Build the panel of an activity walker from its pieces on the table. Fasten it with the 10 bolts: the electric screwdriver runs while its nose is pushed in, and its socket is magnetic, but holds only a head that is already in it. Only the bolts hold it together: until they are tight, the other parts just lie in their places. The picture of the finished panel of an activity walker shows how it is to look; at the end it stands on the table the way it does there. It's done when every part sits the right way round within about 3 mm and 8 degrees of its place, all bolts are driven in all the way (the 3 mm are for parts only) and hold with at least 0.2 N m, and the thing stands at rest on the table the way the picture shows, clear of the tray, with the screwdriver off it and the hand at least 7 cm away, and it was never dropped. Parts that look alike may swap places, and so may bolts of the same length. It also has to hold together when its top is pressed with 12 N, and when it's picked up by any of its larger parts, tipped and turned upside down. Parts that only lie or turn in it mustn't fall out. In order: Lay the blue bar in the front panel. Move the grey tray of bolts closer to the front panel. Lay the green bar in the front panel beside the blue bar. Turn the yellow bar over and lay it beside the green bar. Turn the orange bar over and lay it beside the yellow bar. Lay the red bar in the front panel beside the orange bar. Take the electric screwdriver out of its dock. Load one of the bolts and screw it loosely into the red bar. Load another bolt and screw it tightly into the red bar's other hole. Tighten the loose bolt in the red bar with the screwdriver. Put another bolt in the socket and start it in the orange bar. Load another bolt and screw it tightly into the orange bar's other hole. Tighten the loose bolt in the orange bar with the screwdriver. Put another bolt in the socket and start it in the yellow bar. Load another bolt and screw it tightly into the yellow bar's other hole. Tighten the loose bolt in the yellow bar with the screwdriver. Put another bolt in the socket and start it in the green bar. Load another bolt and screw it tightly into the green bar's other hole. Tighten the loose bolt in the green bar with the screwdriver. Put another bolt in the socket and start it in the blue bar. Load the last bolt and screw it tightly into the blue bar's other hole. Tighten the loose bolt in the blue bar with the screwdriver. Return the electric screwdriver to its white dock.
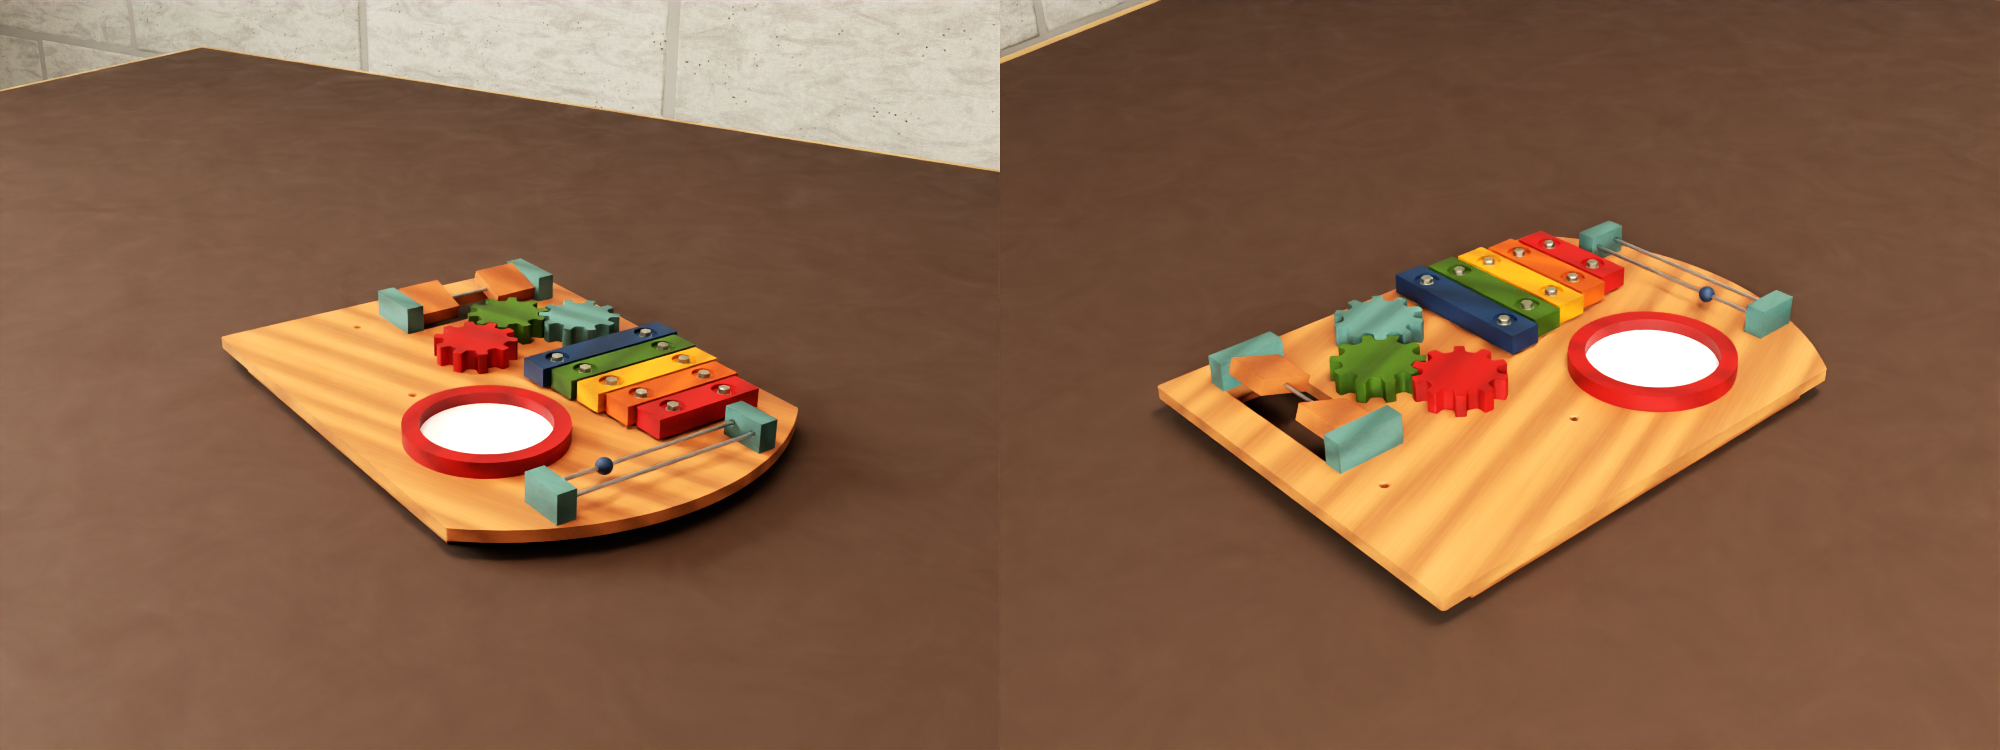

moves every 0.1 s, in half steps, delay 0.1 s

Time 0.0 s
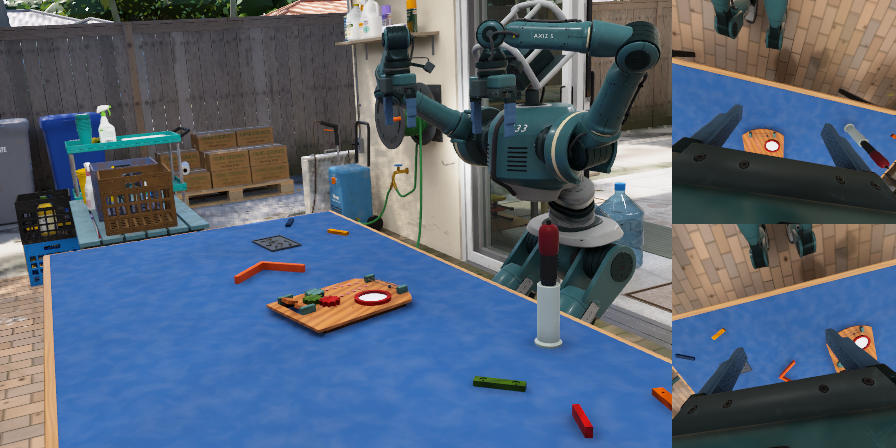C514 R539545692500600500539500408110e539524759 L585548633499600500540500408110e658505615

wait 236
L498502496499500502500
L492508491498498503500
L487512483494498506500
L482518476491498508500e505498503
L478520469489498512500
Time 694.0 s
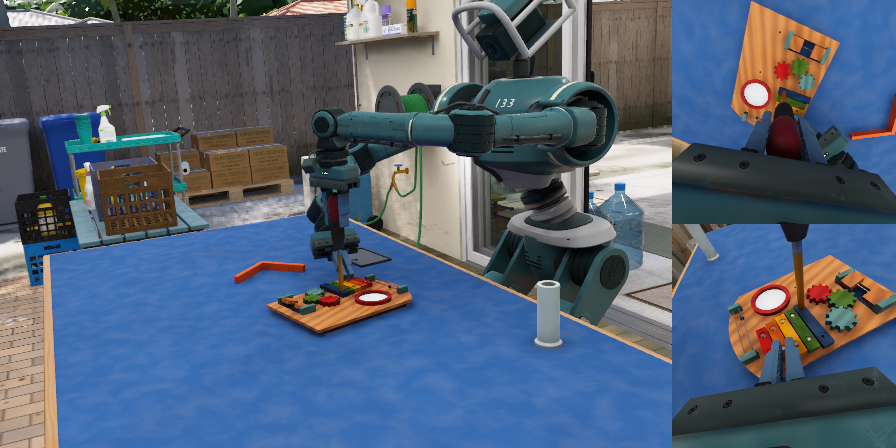C514 R499623622526557422405500468006e511569731 L496587604500600500432500573035e561538569

hold
hold
hold
hold
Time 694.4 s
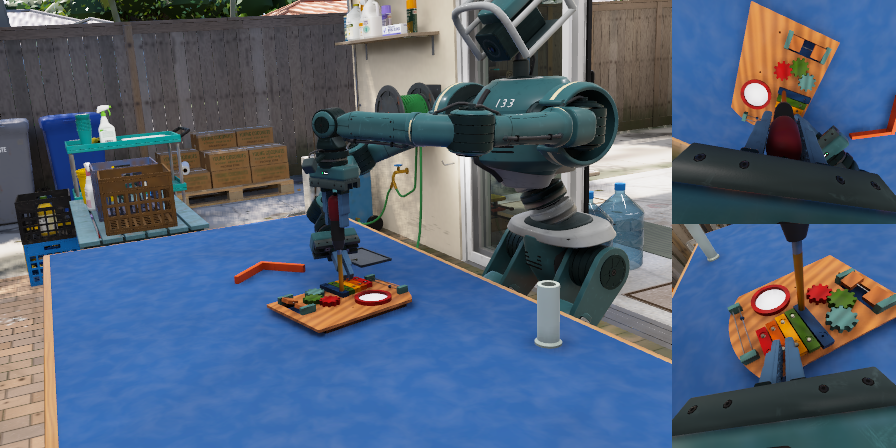C514 R499623622526557422405500468006e511569731 L496587604500600500432500573035e561538569

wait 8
L498504499
L498498499
L500490500
L500480500
R502512501 L498466499
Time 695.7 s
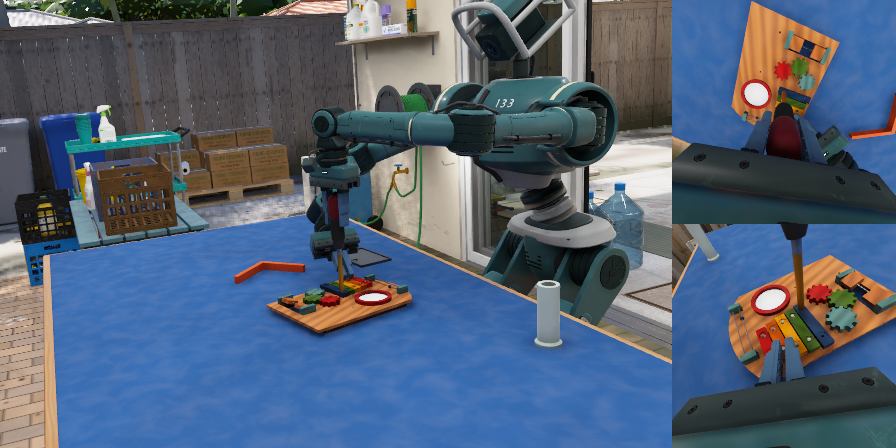C514 R499623622526557422405500468006e511569731 L496587604500600500432500573035e562538569

R501498503 L497460501
R499478506503500499503 L497464501
R492458530503500502500 L499476502
R484450560504498505500
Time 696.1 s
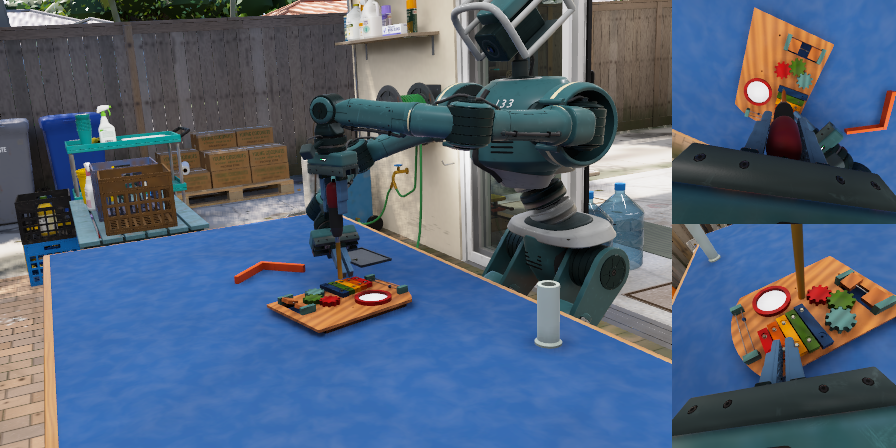C514 R499620623527557423405501468006e511568732 L496579604501600500432500573035e561534570

R486464582512490516500
R496482588523482529500
R504498585533474539500
R506508582536468541500
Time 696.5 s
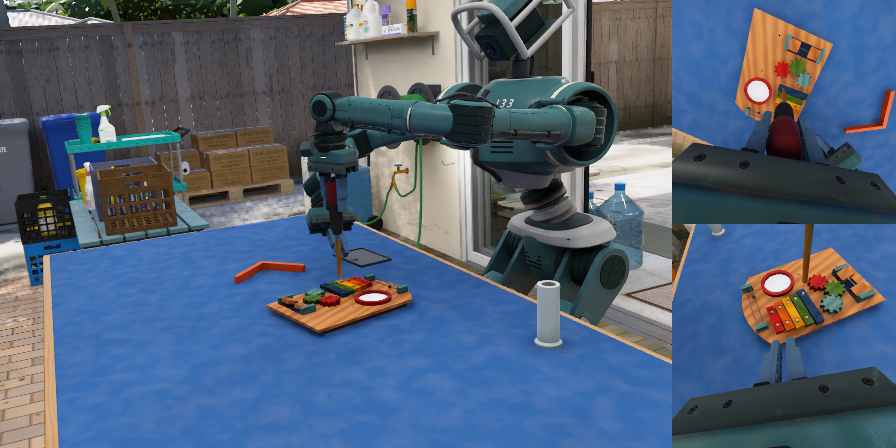C514 R497614642522573435410489457008e512556745 L496579604501600500432500573035e561534570

R506512579540464539500e501450514
R506512579541462537500 Le500502500
R508510578540462534505e501460507
R509510581542460531503
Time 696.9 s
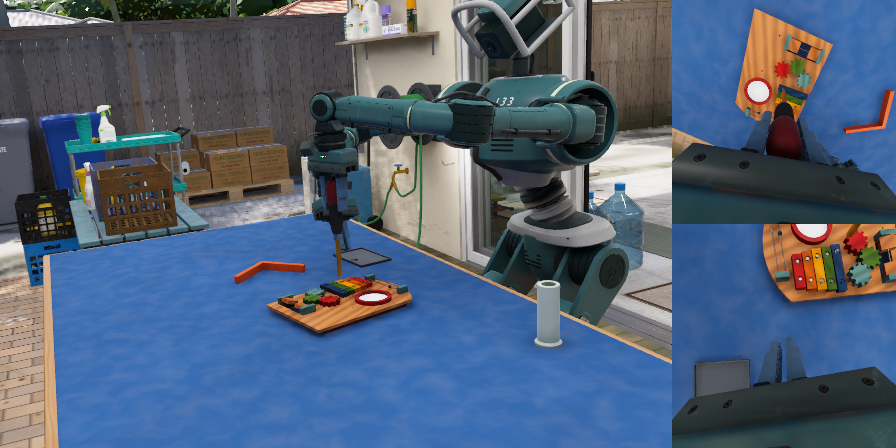C514 R498616656514590459427482434008e513549748 L496579604500600500432500573035e561533570

R507506580542458526500
R512512580544458523500
R510518575539464517500
R509526569528474511500
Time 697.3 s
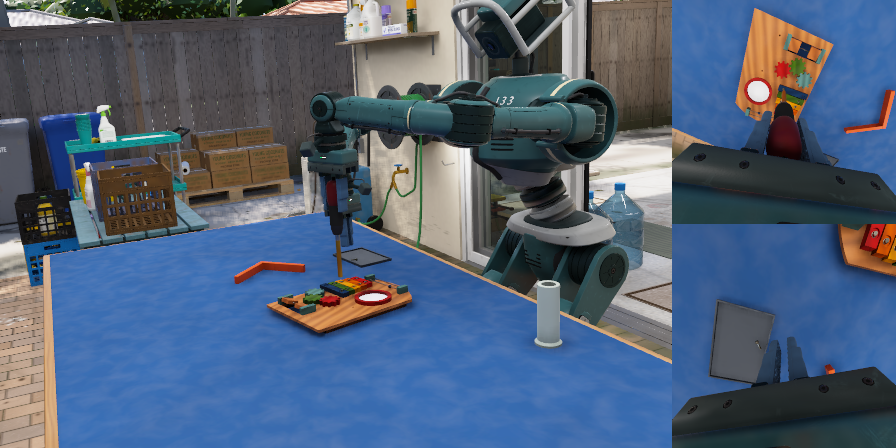C514 R500618675502600493454495411011e513543749 L496579604501600500432500573035e561533570

R507534557518486505500
R505534540508494502500
R503522520
R501510507
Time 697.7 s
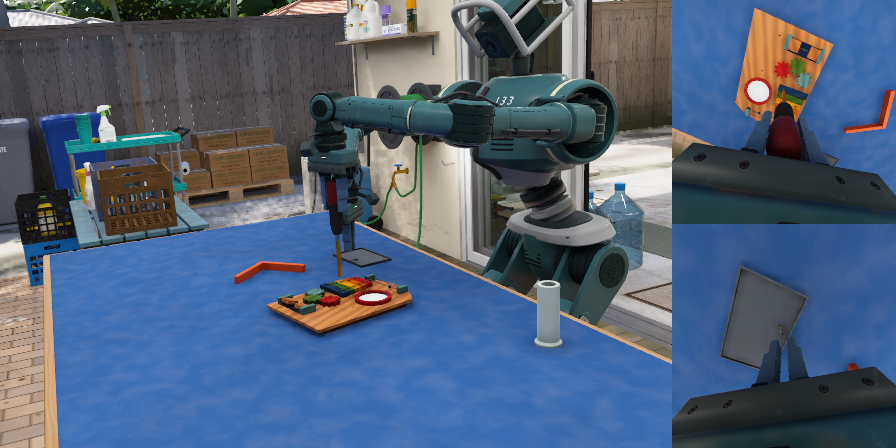C514 R501624683500600501460501408011e515544752 L496579604501600500432500573035e561533570

R499502502
hold
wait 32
R501500498500498500500
R504502498500494500500
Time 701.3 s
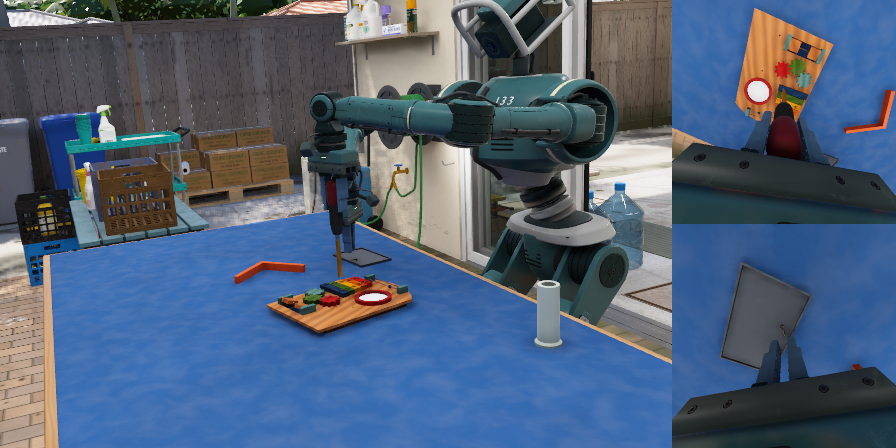C514 R501624684500600501460501408011e515544753 L496579604501600500432500573035e561533570

R506504497500490500500
R506506497500488500500
R507506495500486500500
R509506496500486500500
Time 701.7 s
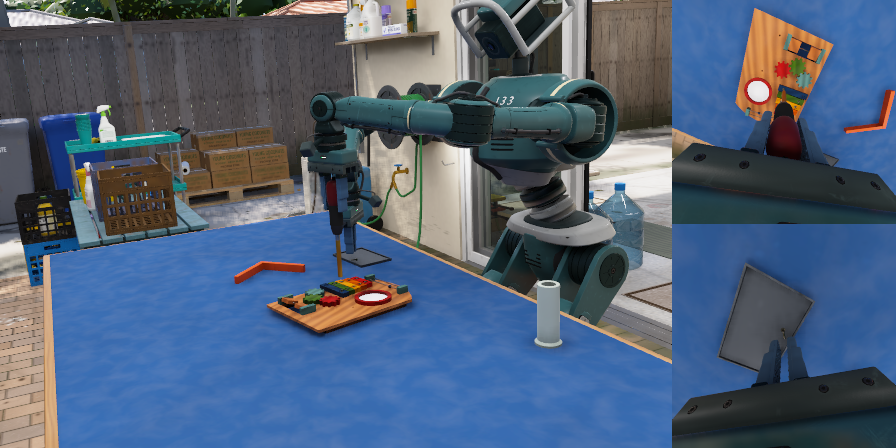C514 R502626683500600501468501405011e515545752 L496579604501600500432500573035e561533570

R511504497500486500500
R509504496500488500500
R509504496500488500500
R509506496500486500500
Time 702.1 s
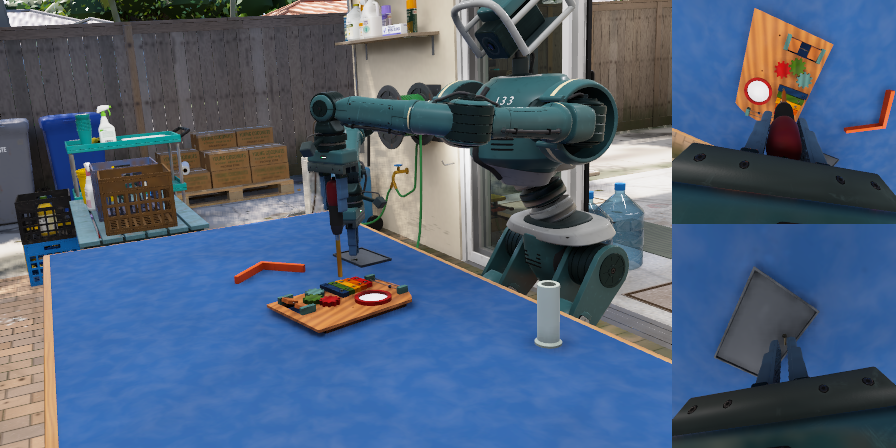C514 R504627682500600501477501403011e514545751 L496579604501600500432500573035e561533570

R508506498500486500500
R508506498500488500500
R506506497498490499500
R505508498
